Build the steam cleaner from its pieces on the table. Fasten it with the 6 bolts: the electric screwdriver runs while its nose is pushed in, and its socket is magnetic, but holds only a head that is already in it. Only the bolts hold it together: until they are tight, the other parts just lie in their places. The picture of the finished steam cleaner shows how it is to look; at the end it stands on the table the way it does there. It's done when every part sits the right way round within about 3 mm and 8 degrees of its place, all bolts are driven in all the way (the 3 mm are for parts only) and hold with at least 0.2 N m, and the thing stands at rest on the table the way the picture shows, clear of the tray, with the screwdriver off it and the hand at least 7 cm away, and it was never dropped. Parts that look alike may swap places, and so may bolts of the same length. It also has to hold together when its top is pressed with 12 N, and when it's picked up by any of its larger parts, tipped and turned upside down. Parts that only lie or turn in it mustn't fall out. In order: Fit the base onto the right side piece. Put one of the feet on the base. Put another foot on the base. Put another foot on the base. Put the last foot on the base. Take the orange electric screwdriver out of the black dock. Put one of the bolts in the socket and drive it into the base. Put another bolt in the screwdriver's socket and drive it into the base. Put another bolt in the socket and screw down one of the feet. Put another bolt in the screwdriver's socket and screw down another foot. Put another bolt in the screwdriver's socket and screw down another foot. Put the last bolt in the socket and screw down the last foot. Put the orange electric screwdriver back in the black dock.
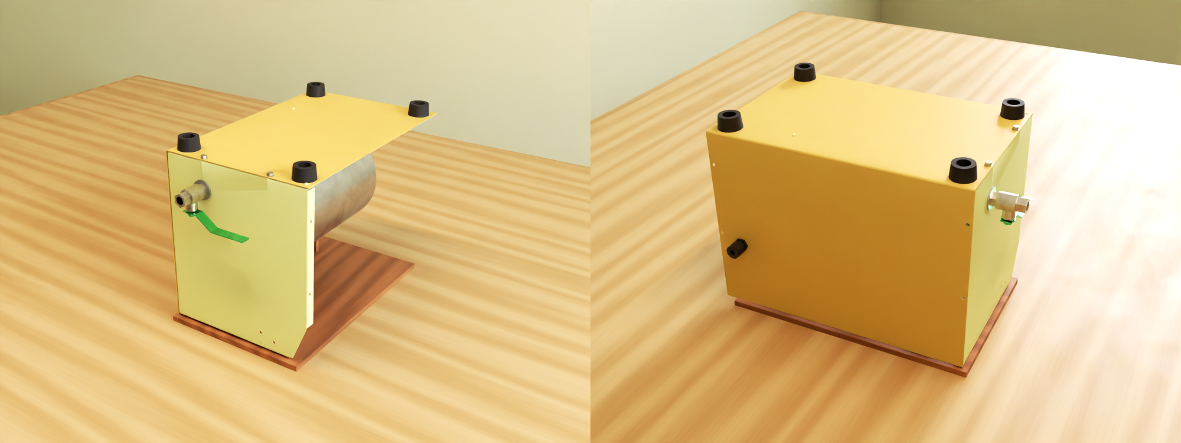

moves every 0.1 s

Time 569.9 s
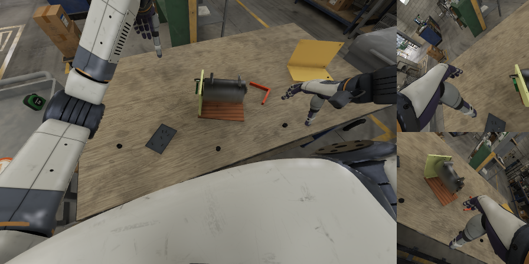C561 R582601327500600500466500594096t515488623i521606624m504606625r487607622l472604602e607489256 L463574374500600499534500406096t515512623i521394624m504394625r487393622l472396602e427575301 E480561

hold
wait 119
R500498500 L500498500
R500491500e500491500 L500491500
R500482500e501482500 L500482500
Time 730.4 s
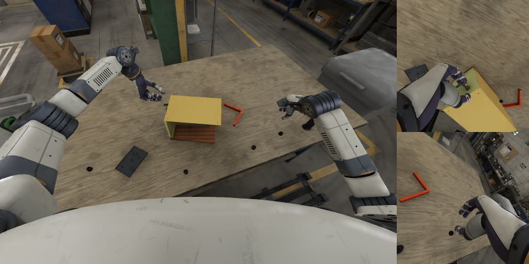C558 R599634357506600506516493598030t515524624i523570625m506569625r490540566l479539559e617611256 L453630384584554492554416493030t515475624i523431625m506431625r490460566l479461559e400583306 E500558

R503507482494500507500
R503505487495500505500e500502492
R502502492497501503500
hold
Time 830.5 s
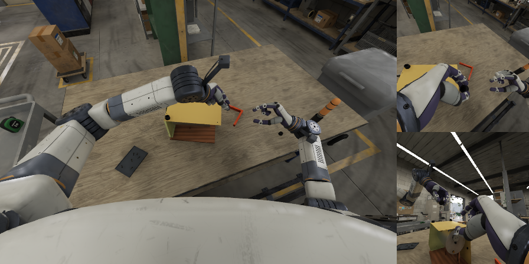C558 R560622346405531504476420555019t515523624i515571625m506543574r490541566l479539559e594628255 L525604344564576488507478403014t515469624i523441625m506438625r490457556l478459551e417590312 E500558

R507510502499501481500 L498507503505508511500t500492498i499502499m500506498
R507511503499501482500 L498508502505508511500
R506511504498501482500 L498509502505508511500t500491497
R506511504498501481500 L498509502505508511500t500490497i500503499
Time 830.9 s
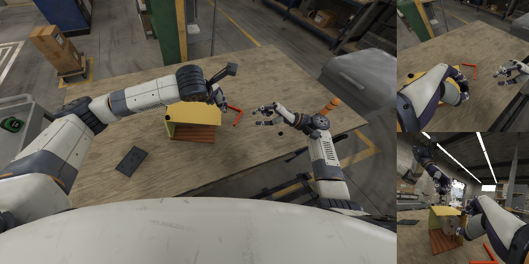C558 R563628347416554504457430557019t515523624i515571625m506543574r490541566l479539559e601624254 L523608345550585487499486401015t515469624i523441625m506438625r490457556l478459551e418586314 E500558

R507511504499501481500 L499508502505508511500
R506511504499501482500 L499507502505508511500t500489497i499504499m500508497
R506511503498501482500 L498508502506507511500
R505510503498501481500 L497508502506507510500i499504499
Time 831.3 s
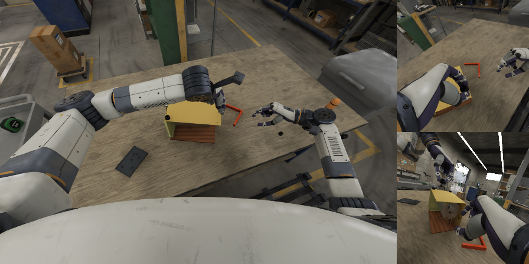C558 R566633349433574503442444559019t515523624i515571625m506543574r490541566l479539559e608620255 L522612345535593489490492401014t515469624i523441625m506438625r490457556l478459551e420582316 E500558

R505511503499501481500 L498509501505508510500
R505511503499502481500 L498508501505508511500t501490497m500507497
R505512503499502481500e515486502 L498508501505508511500i500503499
R505512502498501481500 L498508501505508511500
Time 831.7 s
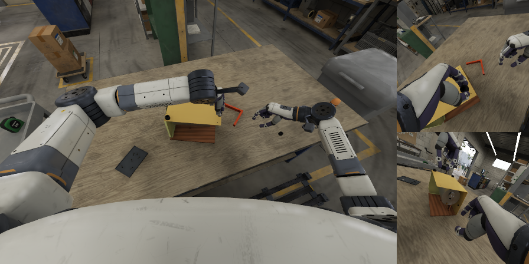C558 R569639350455589503430462561019t515523624i515571625m506543574r490541566l479539559e613615255 L521615346520598492480497402014t515469624i524441625m507438625r490457556l478459551e422579318 E500558

R505512502498501481500 L498508502505508511500t500491497e506489505
R505512502498501482500 L498509502505507511500
R505512503499501482500 L498509502504507509500
R505512504499501483500 L499511501504506508500t500490497m499507497
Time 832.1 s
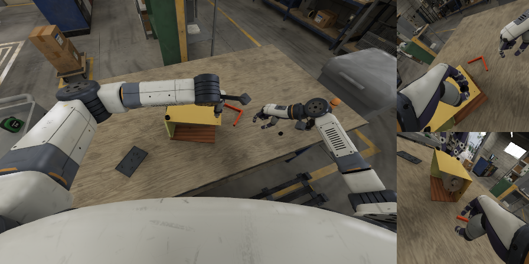C558 R572644351478598501424482563019t515523624i515571625m506543574r490541566l479539559e617610258 L519619347506600497470499405014t515469623i524441625m507438625r490457556l478459551e425576319 E500558

R504511504499501484500 L499513501503505507500t500489497i499503499
R503509503499501487500 L500517500502503505500
R503507503499500489500 L500518500501502502500
R502506502500500492500 L500516500i499504499
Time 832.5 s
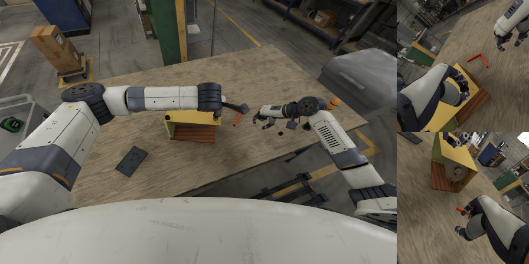C558 R574647352496600500423497563019t515523624i515571625m506543574r490541566l479539559e618608261 L519625347500600500466500406014t515469623i523441625m506438625r490457556l478459551e426577319 E500558

R501504501500500494500 L499511500t501489497m500508497
R500503500 L500506500
hold
Lt500489497m500507497
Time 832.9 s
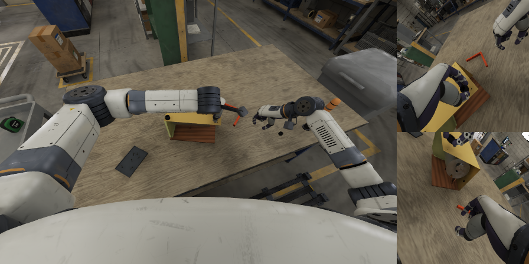C558 R574648352499600500423500564019t515523624i515571625m506543574r490541566l479539559e618608262 L519628347500600500466500406014t515469623i523441625m506438625r490457556l478459551e426579319 E500558

L500500500i499503499
Lt500490497
hold
Li500503499
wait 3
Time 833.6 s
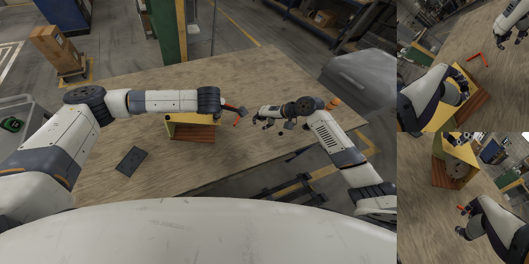C558 R574648352499600500423499563019t515523624i515571625m506543574r490541566l479539559e618608262 L519628347500600500466500406014t515469624i524441625m507438625r490457556l478459551e426579319 E500558

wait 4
L501501500
L504506498
L508511497
L508513497
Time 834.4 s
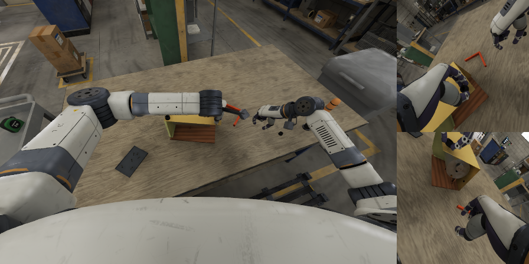C558 R574648352499600500423499563019t515523624i515571625m506543574r490541566l479539559e618608262 L521630346500600500466500406014t515469624i524441625m507438625r490457556l478459551e428581319 E500558

R501500500 L505510499
L501506499e502500501
L500502499t500492498i499502499m499505498
L500502499t500497500i500501500m500502500
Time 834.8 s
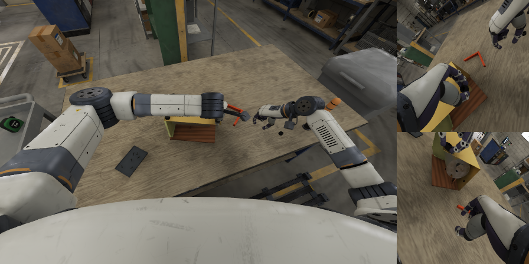C558 R574648352499600500423499563019t515523624i515571625m506543574r490541566l479539559e618608262 L522632346500600500466500406015t515469624i523441625m506438625r490457556l478459551e429581319 E500558

Lt500501500i500499500m500499500
Lt500503500i500497500m501497500
Lt500503499i500495500m500495500
hold
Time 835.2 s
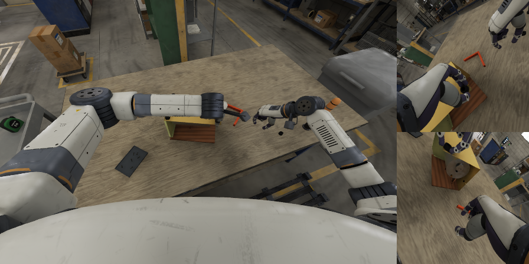C558 R574648352499600500423499563019t515523624i515571625m506543574r490541566l479539559e618608262 L522632346500600500466500406019t515472624i523440624m507436624r490458556l478459551e429581319 E500558

Lt500501500i500495501m500496501r500500501
Lt500499500i501494501l500500501
Li501494501m500497501
Li501494501
Li501495501m500497501
Li500495501m501497501
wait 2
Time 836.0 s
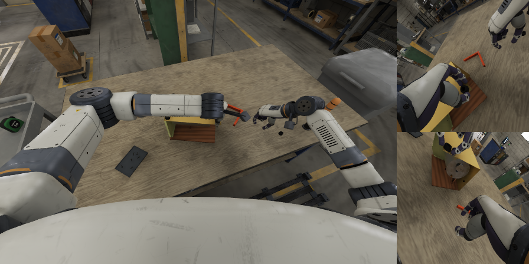C558 R574648352499600500423499563019t515523624i515570625m506544574r490541566l479539559e618608262 L522632346500600500466500406024t515472623i524433625m507432625r490457557l478459552e429581319 E500558

hold
Lm500498501
Li501497501
hold
hold
Lm500498501
Li501498500
hold
hold
Li500499500
Li500500501
hold
hold
Li499501500
hold
hold
Lm500499501
hold
hold
Li500501499
Lm499500500
hold
hold
Lm500500501
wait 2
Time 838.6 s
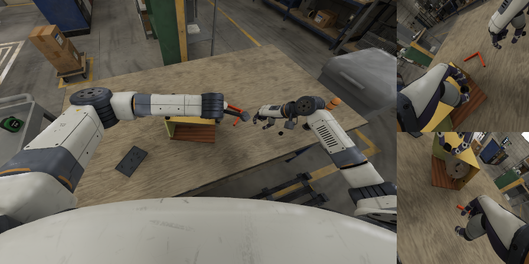C558 R574648352499600500423499563019t515523624i515570625m506544574r490541566l479539560e618608262 L522632346500600500466500406023t515472623i523434625m507433625r490458557l478459552e429581319 E500558

hold
hold
hold
Lm501499500
hold
hold
Lm500499501
Li500499501
hold
hold
hold
hold
Li501499500
hold
hold
hold
Lm500499500
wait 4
Li500499500
hold
R501501501500501500500 L499497500
R505503502500502500500 L498486500i499499501
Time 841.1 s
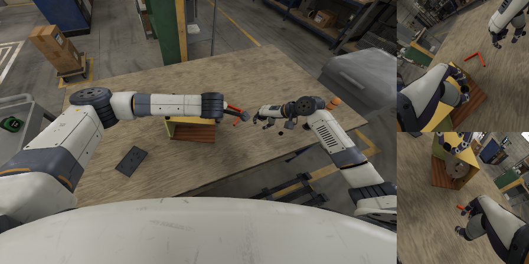C558 R575648352499600500423499564019t515523624i515570625m506544574r490541566l479539560e618608262 L522631346500600500466500406024t515472623i524434625m507432625r490458557l478459552e429581319 E500558

R510505502500503500500 L493474500r500501501l500501501
R514506502500504499500 L481467497t500501501m500501500r500502504l500502504
R517507503500506499500 L468465495r500501505l500502505
R519508503500507500500 L459468494t500501501i501500500r500501506l500501505e461479494
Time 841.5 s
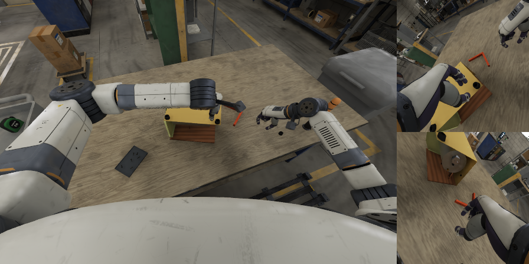C558 R580651354500600500428500569019t515523624i515570625m506544574r490541566l479539560e618608260 L513618345501600500466500406025t515473624i523433626m507433625r490459561l478461556e422575319 E500558

R521509504500507500500 L454473494t500501500r500500505
R523510504500507500500 L451478494l501500502
R525511505500508500500 L449483494
R526512504500508500500 L448488494
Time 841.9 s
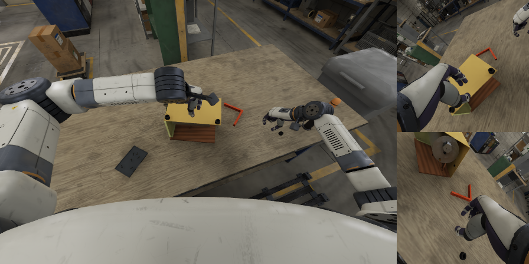C558 R589654355499600500434500575019t515523624i515570625m506544574r490541566l479539560e619607258 L496610343501600500466500406026t515474624i524433626m507433625r490459565l479461559e403569313 E500558

R526512504500508500500 L447494494e451490469
R526511505500508499500 L446500493
R525511505500508499500 L446507494
R525511505500508500500 L446514494
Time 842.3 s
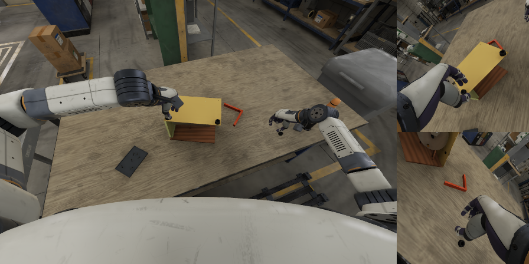C558 R599659357500600500443500582019t515523624i515570625m506544574r490541566l479539560e619608258 L474610340500600500466500406026t515474624i524433626m507433625r490459565l479461559e384567298 E500558

R524511505500508500500 L447518495
R523510505500507500500 L450523494
R521510505500507499500 L452528494
R520509504500507499500 L455532495r500501501
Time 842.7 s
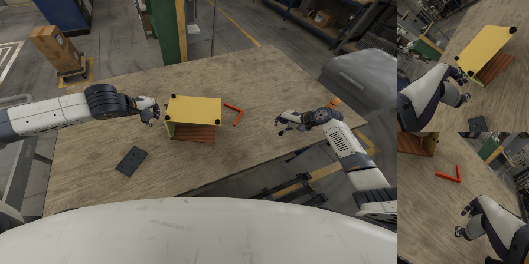C558 R609664359499600500453500588019t515523624i515570625m506544574r490541566l479539560e619608258 L452621337500600500466500406026t515474624i524433626m507433625r490459565l479461559e369567279 E500558

R519509504500506500500 L457535496
R518507504500505500500 L460537496
R516507503500505500500 L463538496
R514507503500505499500 L465537496
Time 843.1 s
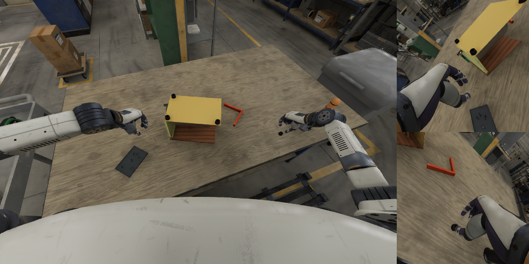C558 R616667360499600499460500591019t515523624i515570625m506544574r490541566l479539560e618608260 L436635336500600500466500406026t515474624i524433626m507433625r490460566l479461559e363567265 E500558

R513506502500504499500 L470534496
R511504503501503500500 L476529497e497497490
R510503502501503500500 L481524498
R508503502500503500500 L485518499
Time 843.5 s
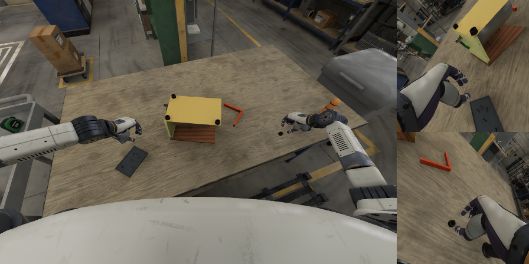C558 R620669361499600500463499593019t515523624i515570625m506544574r490541566l479539560e618609261 L427646335500600500466500406026t515474624i524433626m507433625r490460566l479461559e362566260 E500558

R506502501 L489514498
R503501501500501500500 L494507499
hold
hold
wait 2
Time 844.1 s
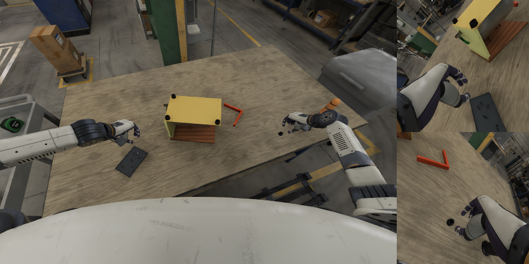C558 R622669362499600500465500594019t515523624i515570625m506544574r490541566l479539560e618609261 L424649334500600500466500406026t515474624i524433626m507433625r490460566l479461559e361566259 E500558

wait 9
Rt500499501i500502501m500500501
Rt500492502i501511502m500501512
Rt500480502i503521502m499514535
Rt500471499i505529499m499537546
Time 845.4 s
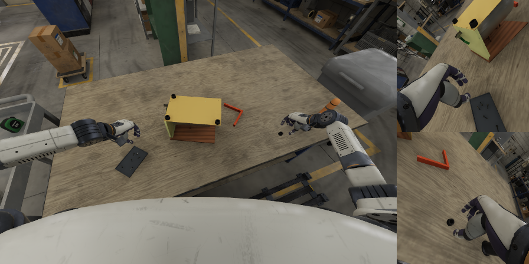C558 R622669362499600500465500594044t515509626i517587628m505549600r490541566l479539560e618609261 L424649334500600500466500406026t515474624i524433626m507433625r490460566l479461559e361566259 E500558

Rt500473497i506521498m501557536
Ri506513497m501542517
Rm501526502
Ri502503499m501511499
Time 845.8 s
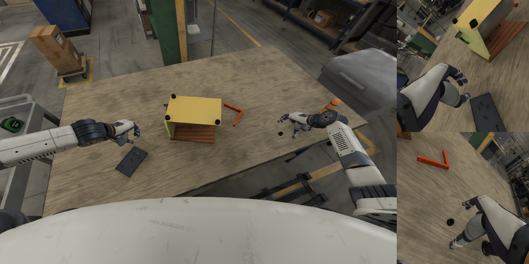C558 R622669362499600500465500594096t515488623i523603625m506601626r490541566l479539560e618609261 L424649334500600500466500406026t515474624i524433626m507433625r490460566l479461559e361566259 E500558

hold
hold
Rt500508502i500492501m500492500
Rt500512502i500488501m500488500
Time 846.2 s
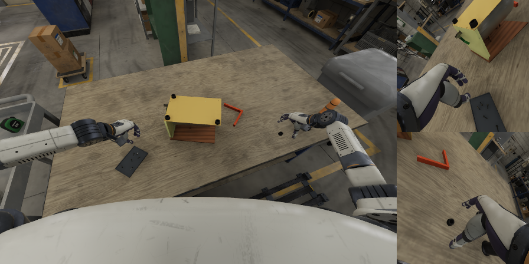C558 R622669362499600500465500594096t515489623i524602626m507604626r490541566l479539560e618609261 L424649334500600500466500406026t515474624i524433626m507433625r490460566l479461559e361566259 E500558

Rt500515501m500489500
Rt500511500i500496498m500488500
Rt500509500i500494499m500488500
Rt500511500i500491500m500488500
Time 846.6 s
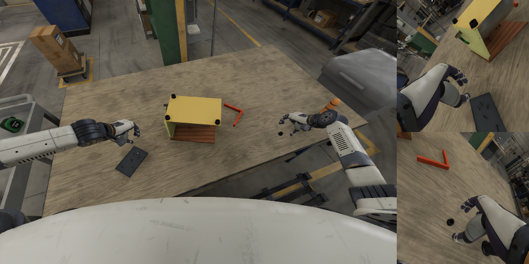C558 R622669362499600500465500594065t515507625i523588626m507585626r490541566l479539560e618609261 L424649334500600500466500406026t515474624i524433626m507433625r490460566l479461559e361566259 E500558

Rt500511500i500489500m500488500
Rt500509500i500489500m500488500
Rt500509500i500489500m500494500
Rt500508500i500495500m500495500
